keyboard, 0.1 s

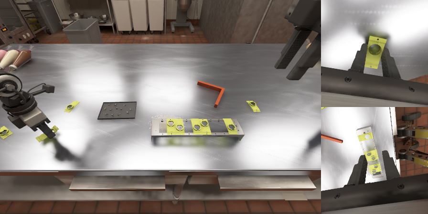R 256 144 255, -1 100 0, 0 0 -100, 31. L -396 416 292, 1 100 0, 80 0 -59, 28. Base. Head 0 45. Camera 436, 0 71 71, 100 0 0

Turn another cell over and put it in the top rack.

R> a4 r3 w1 e3 j2 z8 L> d8 r9 i1 l2 x5
